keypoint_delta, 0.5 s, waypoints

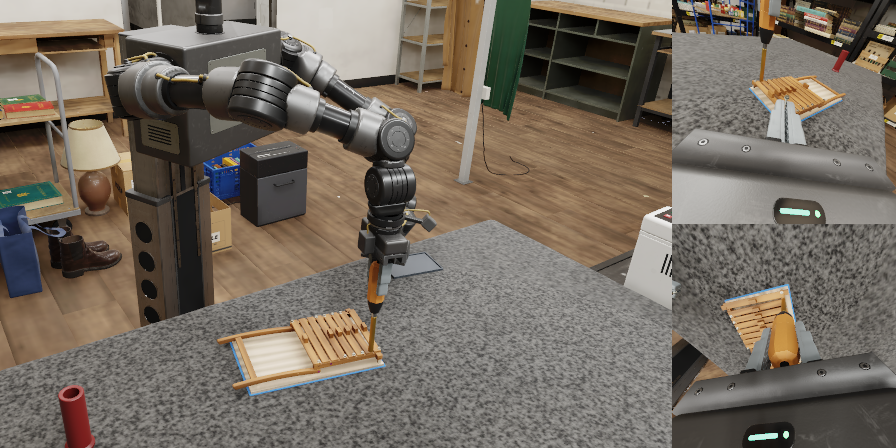R 113 635 1032, -3 100 -2, 36 -1 -93, 31. L 124 730 1235, -34 16 -93, -94 0 35, 2. Base. Camera 829, 2 44 90, 100 -5 0

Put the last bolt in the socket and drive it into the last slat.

R498483500512500471490500530 L500500500496501501505501498 B500500500
